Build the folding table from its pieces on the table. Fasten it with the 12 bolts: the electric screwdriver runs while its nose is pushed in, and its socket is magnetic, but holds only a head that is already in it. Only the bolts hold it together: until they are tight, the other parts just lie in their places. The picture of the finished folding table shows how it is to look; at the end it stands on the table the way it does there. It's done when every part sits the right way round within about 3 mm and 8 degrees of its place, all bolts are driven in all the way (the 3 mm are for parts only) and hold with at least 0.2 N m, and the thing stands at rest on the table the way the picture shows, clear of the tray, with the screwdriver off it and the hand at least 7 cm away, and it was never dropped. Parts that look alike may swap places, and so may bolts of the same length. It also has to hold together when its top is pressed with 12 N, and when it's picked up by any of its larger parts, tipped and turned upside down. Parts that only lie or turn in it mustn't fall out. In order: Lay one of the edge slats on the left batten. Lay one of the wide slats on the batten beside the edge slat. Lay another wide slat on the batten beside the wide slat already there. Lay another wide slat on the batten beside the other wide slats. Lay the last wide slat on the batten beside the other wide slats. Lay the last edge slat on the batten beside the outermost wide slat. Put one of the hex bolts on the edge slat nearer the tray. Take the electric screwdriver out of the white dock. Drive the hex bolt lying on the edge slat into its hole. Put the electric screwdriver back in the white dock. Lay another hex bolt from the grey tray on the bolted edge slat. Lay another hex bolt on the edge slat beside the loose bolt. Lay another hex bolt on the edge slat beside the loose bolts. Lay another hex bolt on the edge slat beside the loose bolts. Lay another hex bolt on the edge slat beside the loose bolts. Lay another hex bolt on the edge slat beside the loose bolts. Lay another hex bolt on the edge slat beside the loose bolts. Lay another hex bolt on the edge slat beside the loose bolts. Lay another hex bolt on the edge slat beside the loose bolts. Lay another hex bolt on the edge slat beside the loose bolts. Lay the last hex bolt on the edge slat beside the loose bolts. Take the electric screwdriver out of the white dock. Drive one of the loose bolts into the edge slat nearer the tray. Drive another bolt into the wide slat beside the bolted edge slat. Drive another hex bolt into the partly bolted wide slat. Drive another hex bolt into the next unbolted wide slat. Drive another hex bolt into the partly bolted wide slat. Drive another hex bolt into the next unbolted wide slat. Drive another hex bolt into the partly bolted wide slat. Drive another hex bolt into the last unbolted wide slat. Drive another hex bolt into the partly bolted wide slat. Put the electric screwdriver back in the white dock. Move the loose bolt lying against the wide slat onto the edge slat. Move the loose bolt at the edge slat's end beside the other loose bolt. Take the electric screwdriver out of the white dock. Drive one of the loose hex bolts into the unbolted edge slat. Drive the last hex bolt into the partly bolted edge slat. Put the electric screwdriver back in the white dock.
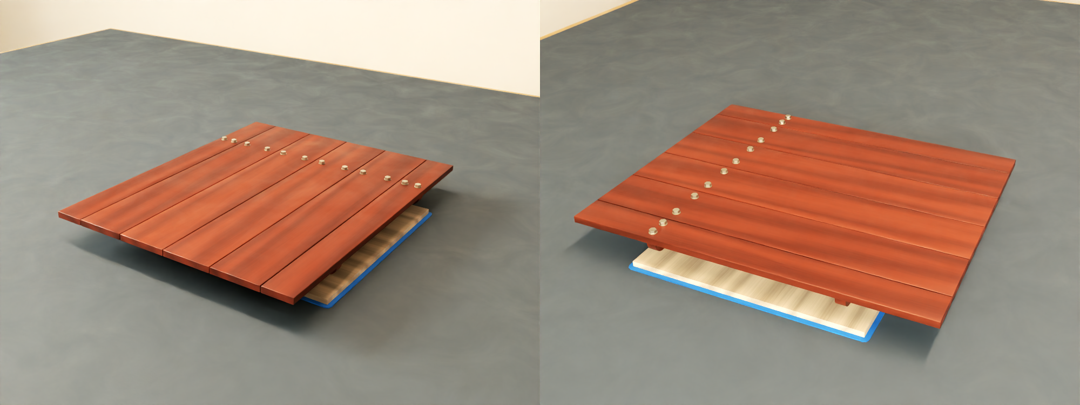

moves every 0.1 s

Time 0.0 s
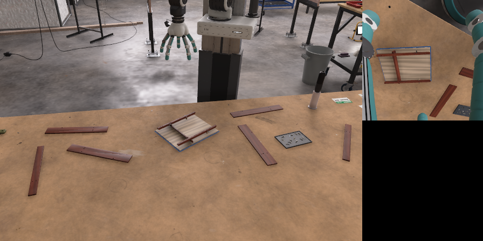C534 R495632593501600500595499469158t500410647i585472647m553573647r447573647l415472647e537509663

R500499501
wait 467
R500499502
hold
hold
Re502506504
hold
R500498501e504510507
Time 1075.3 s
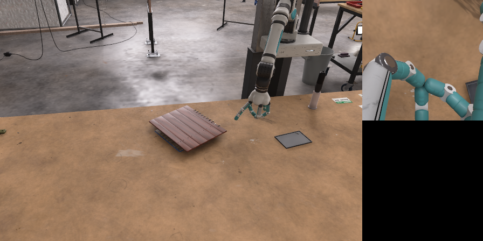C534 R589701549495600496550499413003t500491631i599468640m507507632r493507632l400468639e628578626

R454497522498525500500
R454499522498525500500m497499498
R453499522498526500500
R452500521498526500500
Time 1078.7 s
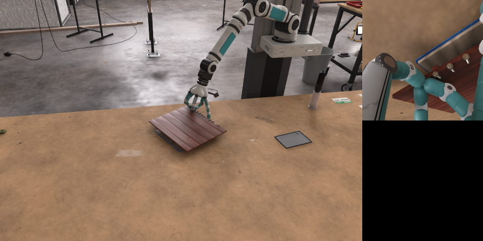C534 R514710581468591474428459444001t500491631i599468640m507505630r494505630l400468639e596588645

hold
Rt500501500
hold
Rr502502501
Ri498500501l502500502
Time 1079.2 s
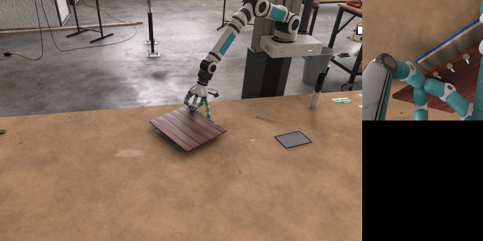C534 R514710581468591474429459444001t500491631i599468640m507505630r494505630l400468639e596588645

Rm498501501r501501501l502500501
R499501499i500501500m499500500r501500500l501500500
Rt500499500i501500499m500501500r500501500l499500499
R499501499m501501500r499501500
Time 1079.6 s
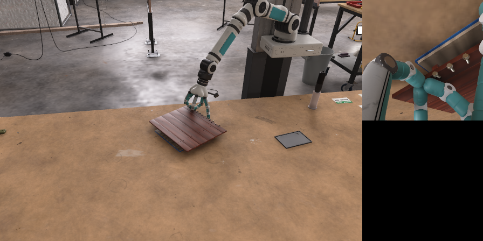C534 R513710581468591474429459444001t500491631i598469640m507505629r494504629l402468640e596588645

R499500499m500501501r500501501
Rm501501501
R500500500t500497500m502504501r498504501
R501500500t500493501i503499498m504508502r496508502l497499498
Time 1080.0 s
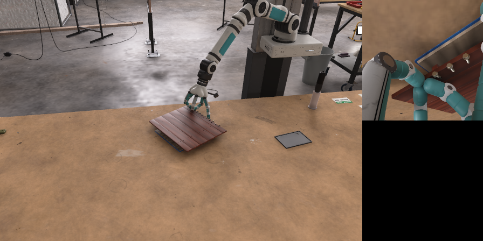C534 R513711581468591474429459444002t500489630i599468639m508505628r493504628l401468639e596588645

R501498500t500492502i508497495m504511504r495511504l492497494
R501495501i510496493m504511505r495511505l490497493
R500491501t500499501i509497493m501505503r498506503l491497493
R499488501i506498495m499500501r500501501
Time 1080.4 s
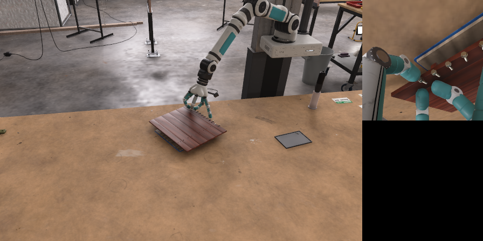C534 R513709581468591474429459444022t500482632i609465633m512516633r488516633l390464632e596587645

R497486501r501498500l498499498
R496486502i502499498l497499497
R496488502
R498493501m500499500
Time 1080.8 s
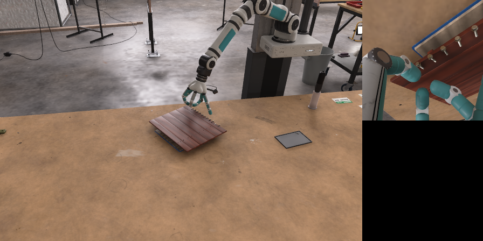C534 R512704581468591474429459444019t500483632i612463630m510515633r489514633l389464631e597585646

hold
hold
Rl497499497
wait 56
R502495501t500497500m502503500r498503500
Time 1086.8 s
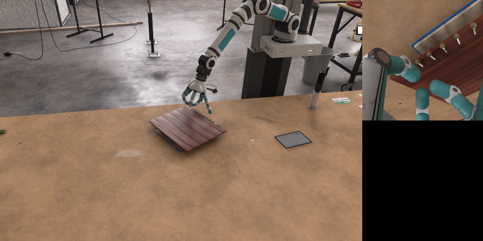C534 R511704581468591474429459444019t500483632i612463629m511514633r489514632l388464630e597585646

R506489499t500493500m504505500r496506500
R515486495500500499500t500490500m505508500r495508500
R531490489501501498500t500489500m506509500r494509500
R544496484501502497500t500489503m507509503r494509503
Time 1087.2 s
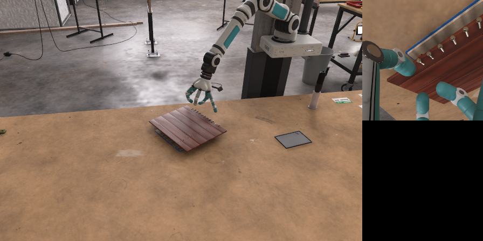C534 R521700577469592475427461444041t500471633i612463629m516523633r483523632l388464630e600580646

R549498481501502497500t500492505m506508505r494508505
R550499481502502497500t500495504
R551500481502502497500r498502502
R551500482502502497500
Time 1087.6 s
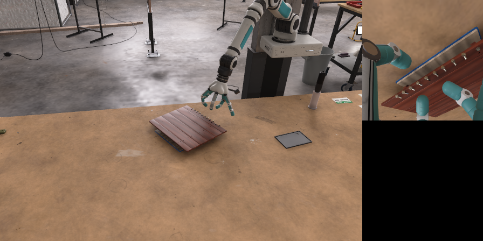C534 R542700569472594478424465445056t500464637i612463629m521529637r479529637l388464630e610575640

R551499482502503497500
R552498482501503497500
R552498482501502497500
R550498483502502497500
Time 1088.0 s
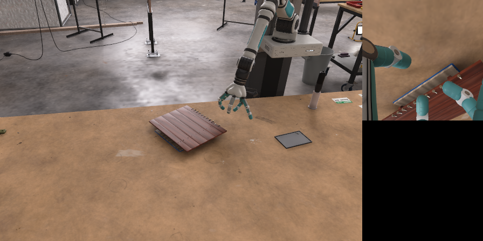C534 R564700561475595482421469448056t500464637i612463629m521529637r479529637l388464630e620571636

R550499484502502497500
R550499482501502497500
R550500482502502497500
R550500481502502497500
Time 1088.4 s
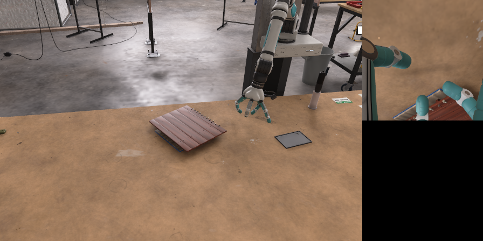C534 R585700554479597485418474449056t500464637i612463629m521529637r479529637l388464630e629570631

R550500481502502497500
R551500481501502497500
R551500481501502497500
R550499482502502497500
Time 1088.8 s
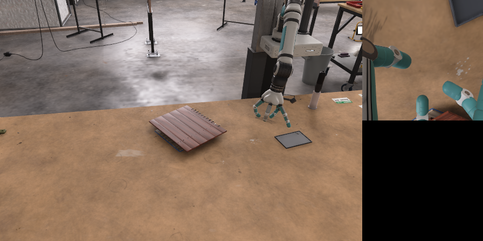C534 R607701545482598488415478452056t500464637i612463629m521529637r479529637l388464630e639571626

R549499482502502497500
R549499481502503496500
R550499480
R546503482501502497500
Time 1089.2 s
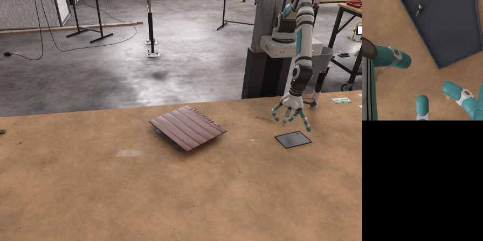C534 R629701537485599492413483454056t500464637i612463629m521529637r479529637l388464630e648575622

R539511486501502497500
R527518490
R513521495
R503518499500500499500
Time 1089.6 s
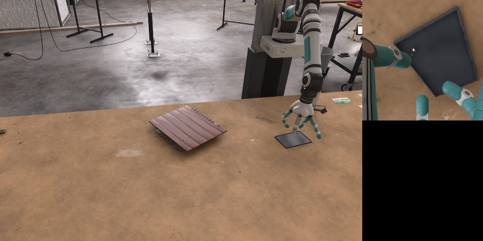C534 R638709534487599493412486455056t500464637i612463629m521529637r479529637l388464630e653581617

R499509501
hold
hold
hold
hold
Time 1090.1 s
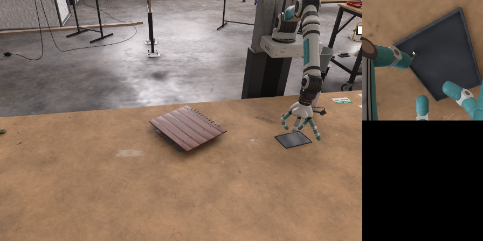C534 R638710533488599493412486455056t500464637i612463629m521529637r479529637l388464630e653583616

R500501501
R499507501
R499511501
R499511501
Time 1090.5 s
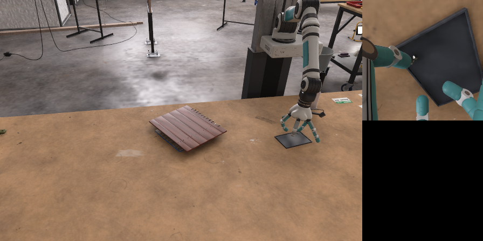C534 R638714534488599493412486455056t500464637i612463629m521529637r479529637l388464630e653585615

R499507500
R498503498
R498500496
R497499495
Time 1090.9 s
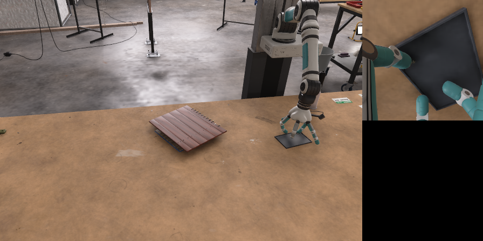C534 R637715532488599493412486455056t500464637i612463629m521529637r479529637l388464630e652587614

R497499495
R497499495
R496499495
R495499496
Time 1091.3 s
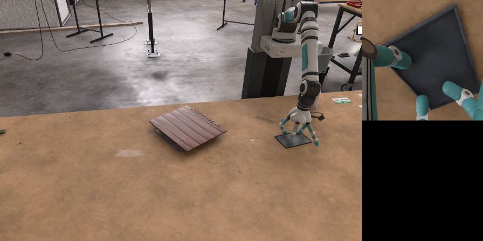C534 R636715530488599493412486455056t500464637i612463629m521529637r479529637l388464630e652589613

R495499496
R495498496
R495497497
R498492499
